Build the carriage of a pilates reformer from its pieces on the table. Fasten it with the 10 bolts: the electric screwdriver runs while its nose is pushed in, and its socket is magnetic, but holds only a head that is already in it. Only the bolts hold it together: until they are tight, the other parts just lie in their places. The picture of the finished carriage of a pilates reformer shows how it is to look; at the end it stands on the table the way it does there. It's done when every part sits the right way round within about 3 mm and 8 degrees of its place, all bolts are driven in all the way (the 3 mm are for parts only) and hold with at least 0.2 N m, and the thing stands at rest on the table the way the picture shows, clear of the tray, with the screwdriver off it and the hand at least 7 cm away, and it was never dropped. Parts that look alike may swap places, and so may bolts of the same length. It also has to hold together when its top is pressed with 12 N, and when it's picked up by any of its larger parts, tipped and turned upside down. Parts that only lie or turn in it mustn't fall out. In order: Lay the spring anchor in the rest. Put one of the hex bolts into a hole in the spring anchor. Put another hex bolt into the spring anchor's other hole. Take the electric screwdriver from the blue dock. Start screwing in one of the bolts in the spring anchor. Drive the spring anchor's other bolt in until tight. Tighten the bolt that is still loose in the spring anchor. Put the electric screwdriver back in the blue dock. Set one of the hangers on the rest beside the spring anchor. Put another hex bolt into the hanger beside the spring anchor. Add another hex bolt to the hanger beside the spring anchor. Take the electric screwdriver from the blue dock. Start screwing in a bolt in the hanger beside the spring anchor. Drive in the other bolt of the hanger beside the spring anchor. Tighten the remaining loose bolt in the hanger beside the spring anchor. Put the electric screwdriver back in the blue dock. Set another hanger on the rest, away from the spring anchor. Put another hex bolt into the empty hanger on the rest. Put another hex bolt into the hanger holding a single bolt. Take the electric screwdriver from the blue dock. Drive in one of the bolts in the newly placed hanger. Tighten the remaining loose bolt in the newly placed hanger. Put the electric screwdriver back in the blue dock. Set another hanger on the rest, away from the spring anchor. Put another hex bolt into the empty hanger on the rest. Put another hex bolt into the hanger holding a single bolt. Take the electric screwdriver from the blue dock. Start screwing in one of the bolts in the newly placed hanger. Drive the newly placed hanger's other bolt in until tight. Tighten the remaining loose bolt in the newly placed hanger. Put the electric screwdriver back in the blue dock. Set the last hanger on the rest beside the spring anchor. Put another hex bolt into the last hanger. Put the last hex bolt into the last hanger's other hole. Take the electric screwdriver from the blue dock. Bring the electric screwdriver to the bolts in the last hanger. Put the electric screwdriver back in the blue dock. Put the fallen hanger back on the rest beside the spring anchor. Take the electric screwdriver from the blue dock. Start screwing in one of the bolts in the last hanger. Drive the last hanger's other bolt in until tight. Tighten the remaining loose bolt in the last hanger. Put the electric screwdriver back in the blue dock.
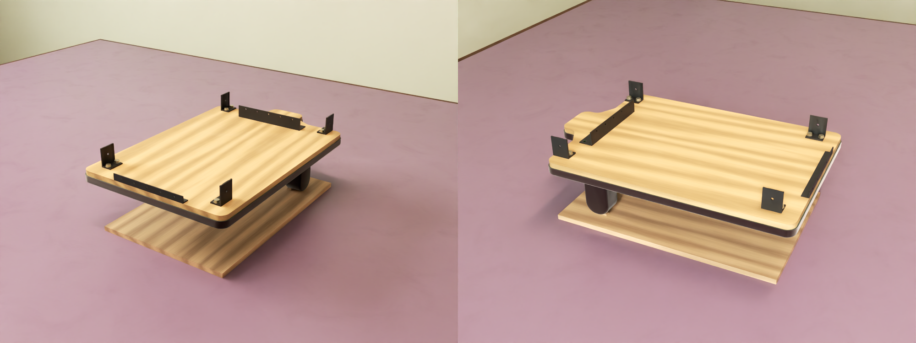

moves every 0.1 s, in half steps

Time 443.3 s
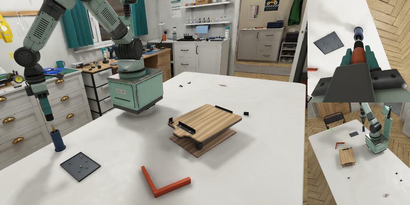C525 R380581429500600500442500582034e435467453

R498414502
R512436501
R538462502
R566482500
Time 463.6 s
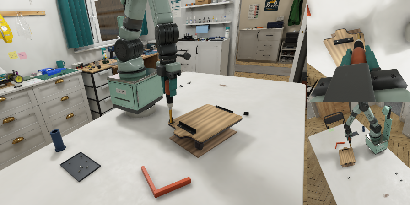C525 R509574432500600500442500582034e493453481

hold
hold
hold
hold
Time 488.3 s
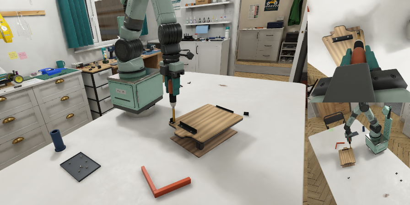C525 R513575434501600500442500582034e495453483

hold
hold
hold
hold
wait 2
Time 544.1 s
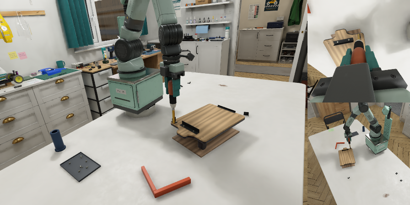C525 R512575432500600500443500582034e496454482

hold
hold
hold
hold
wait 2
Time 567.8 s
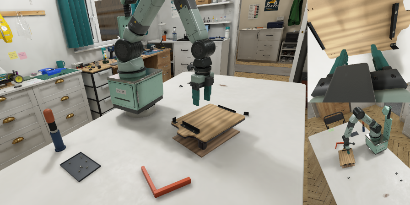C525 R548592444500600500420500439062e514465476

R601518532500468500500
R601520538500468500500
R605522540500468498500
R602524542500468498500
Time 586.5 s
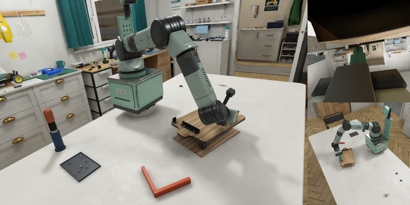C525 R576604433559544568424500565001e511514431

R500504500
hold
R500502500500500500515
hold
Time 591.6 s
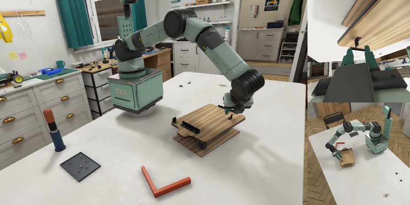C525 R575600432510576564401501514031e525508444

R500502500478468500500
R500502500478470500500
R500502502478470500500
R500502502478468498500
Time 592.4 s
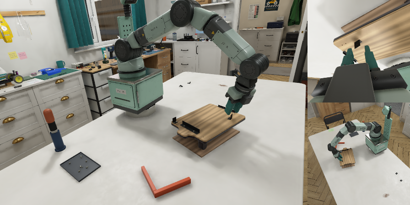C525 R575601432489593534406501466031e531499457

R502504502479470492500
R502506500481470490500
R500504500481470488500
R500504502481468488500
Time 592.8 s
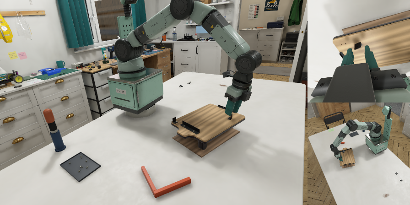C525 R575602433490598517416501446031e532493462

R500506502483470486500
R502508502485472487500
R502508502485474487500
R502508502489480489500
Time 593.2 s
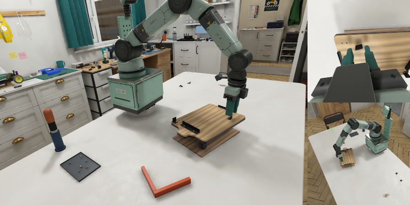C525 R575603433497600504429501430031e530488466

R500508500493484493500
R500506498494490495500
hold
R500500500500500500500
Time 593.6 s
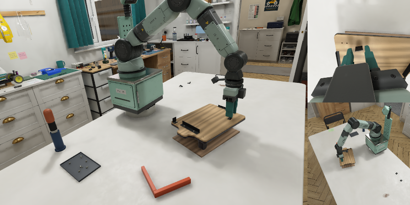C525 R575604433501600500435500424031e530486466

hold
hold
hold
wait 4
R500504500
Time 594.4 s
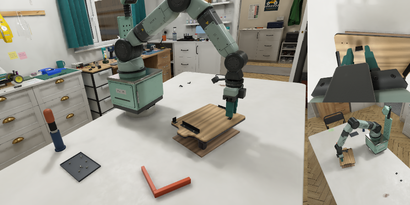C525 R575604433500600500435500424031e530487466

R500510500
R500514500
R500514500
R500512500
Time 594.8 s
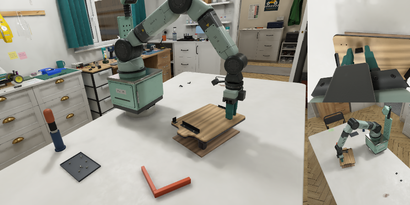C525 R575607433500600500435500424031e531488466

R500510500
hold
hold
R500500500500500500468
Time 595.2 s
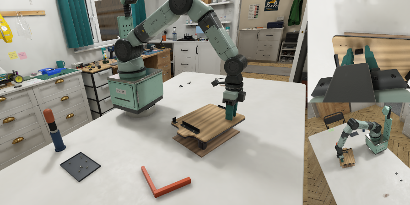C525 R575608433500600500435500424031e531489466

hold
hold
hold
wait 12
R502498498
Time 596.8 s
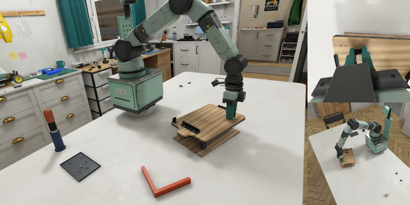C525 R575608433500600500435500424019e531489466

R516488498500508500500
R532478497500518500500
R547478496500526500500
R553484495500528500500
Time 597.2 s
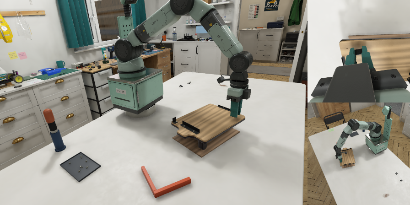C525 R581605432500600500426500432019e533490467

R546490498500522500500
R532496499500516500500
R516500500
R504500498
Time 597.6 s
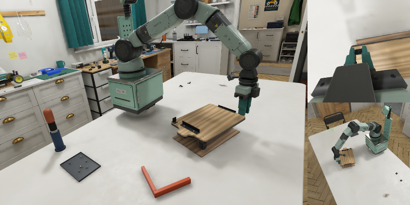C525 R588603432500600500419500442019e536494469

hold
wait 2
R500500500
R500500500500502500500
hold
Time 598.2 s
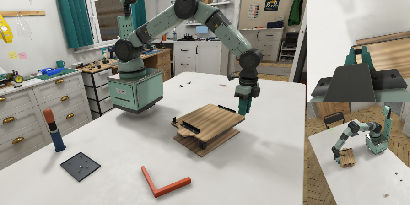C525 R588603432500600500418500442019e536494469

hold
hold
R500502500
R498506504
R493510509
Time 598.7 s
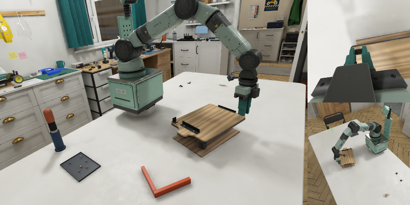C525 R588604432500600500418500442019e536494469

R491514513
R491518515
R493516513
R493512511
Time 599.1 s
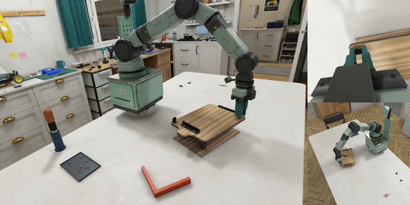C525 R586607435500600500418500442019e537494470

R495506508
R498504504
hold
R500502500500500500515
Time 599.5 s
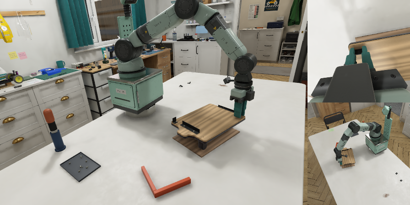C525 R586608436500600500418500442019e537494470

R500500500500500500513
hold
hold
R500498500
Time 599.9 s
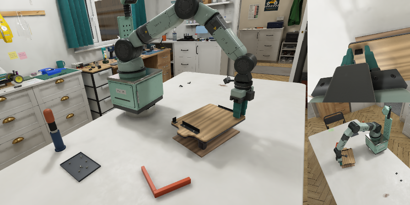C525 R586608436500600500418500442032e537494470

R500492500
R500484500
R500472500
R500464500
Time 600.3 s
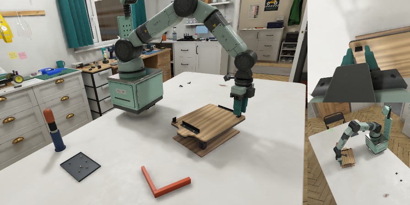C525 R586605436500600500418500442032e536492471

R500472500
hold
hold
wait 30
R496496500
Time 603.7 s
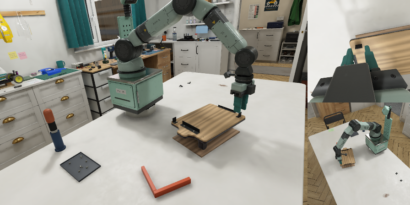C525 R586601436500600500418500442032e535490471

R480478498498492498500
R458462496498484498480
R434466496496474498500
R416478494496466496500
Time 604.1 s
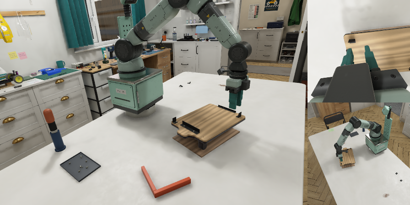C525 R578596435502600498425500434032e529481471

R408488491496464496500
R410494491496464496500
R408498493494462495500
R408500493497462494500
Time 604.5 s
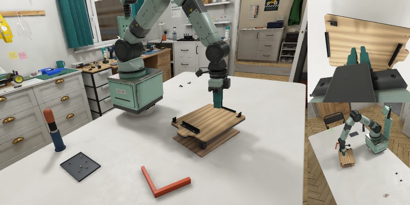C525 R559594434506600496445500416012e516471468

R410502491499464494500
R413506490498464496500
R411506489496462496500
R409506487499462494500
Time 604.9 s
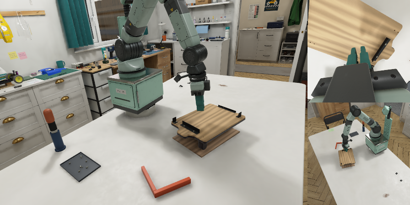C525 R540595432512599496470500405012e501466460

R407508485499464494500
R411510483499464494500
R411512483501464494500
R407514481501464494500
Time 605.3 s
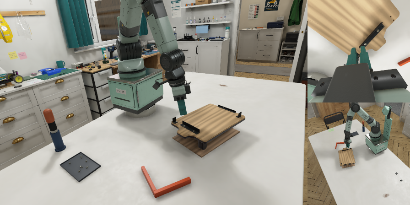C525 R520597429517599499497500400012e483466451

R409514481501462492500
R409514481501462492500
R412516479503464494500
R410518477503464494500
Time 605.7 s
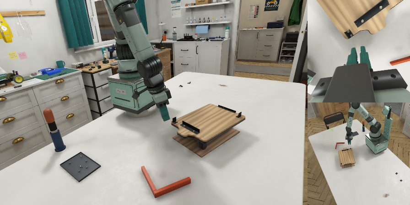C525 R502600426521598505524500403012e460470443

R412518473503462494500
R414516474503464494500
R412518475503464494500
R412520473503464494500
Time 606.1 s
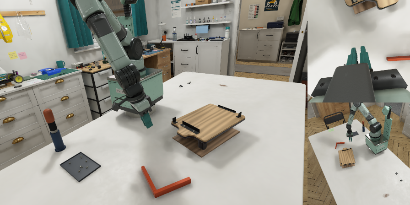C525 R483604421524596513549500413012e437478441

R414520472505462494500
R415522470505462494500
R413524468504462496500
R415522468504464496500
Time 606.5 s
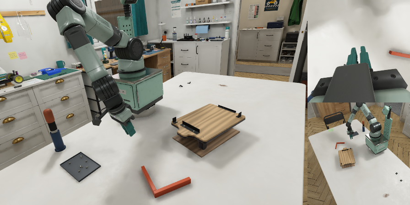C525 R465608415523595522571500429012e420489441

R413522466504464496500
R413524464504464496500
R417524464506464497500
R417526462506462499500
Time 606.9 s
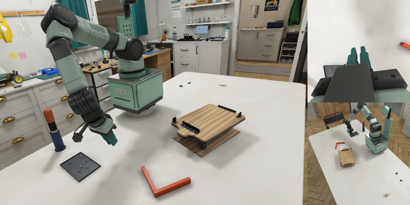C525 R446613407518593531587500450012e411500441

R419530460506462499500
R418534458506464499500
R423536461506466499500
R437536466504470500500e498562482
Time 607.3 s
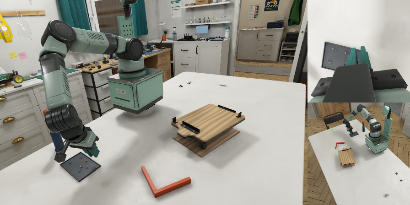C525 R429620399511591540597500474012e409513437

R454534476502478500500
R473528485500488500500
R489516493
hold
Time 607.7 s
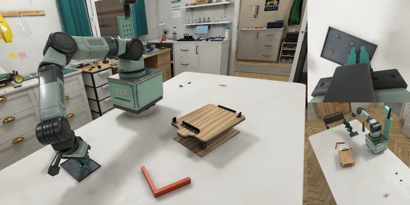C525 R422625396507591542599500485012e409521435

hold
hold
hold
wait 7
R500502500502502500500
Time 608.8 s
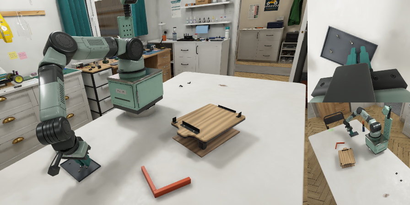C525 R422625396506591541599500485012e409521435

R502504500500510500500
R504508500500518500500
R504512502500516500500
R504514502
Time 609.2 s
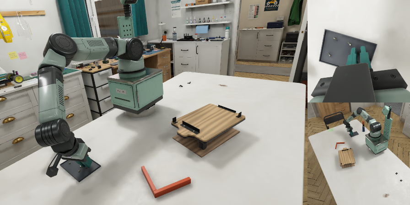C525 R423627396511591541597500475012e408523435

R502510502
R502506500
hold
R500500500500500500488
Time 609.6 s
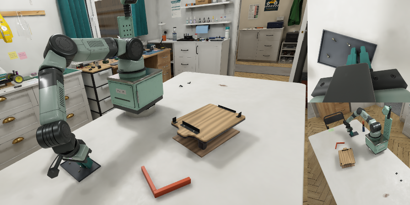C525 R423628396510591541597500475012e408524435

R500500500
hold
hold
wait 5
Re528478485
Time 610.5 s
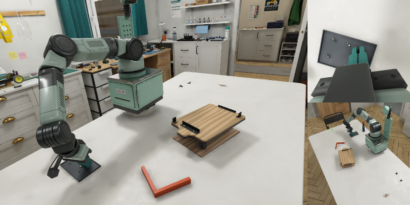C525 R423628396511591541597500475006e408524435

hold
hold
hold
hold
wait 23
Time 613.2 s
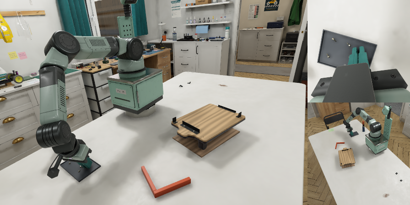C525 R423628396511591541597500475006e412521433

R504496502
R519480510500506500500
R538462518500512500500
R561454532500518500500
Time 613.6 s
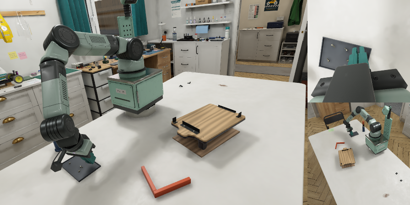C525 R429623399513591540595500470006e412516434

R578456542500522500500
R588460547500524500500
R592460549500526500500
R594462549502526498500
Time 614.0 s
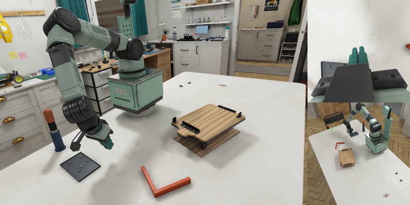C525 R445616407518591537590500456006e415502437

R594466547502526498500
R594470545500526498500
R590474543500526500500
R592476545500526500500
